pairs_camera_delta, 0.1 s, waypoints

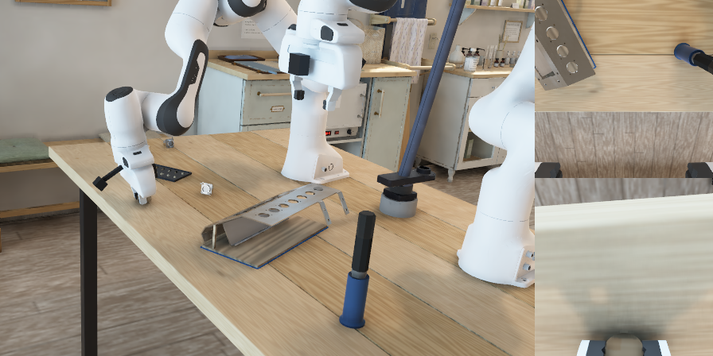R -332 49 1615, 10 91 40, -49 -31 82, 22. L 86 -148 1149, -8 95 31, 55 30 -78, 80. Camera 595, 8 -95 -31

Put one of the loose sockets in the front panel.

R: position x=+13 y=-40 z=-19 rotation rx=-0.7 ry=+0.3 rz=+0.3 grip=-22 | L: position x=+1 y=+6 z=+13 rotation rx=+2.1 ry=-3.0 rz=+1.5
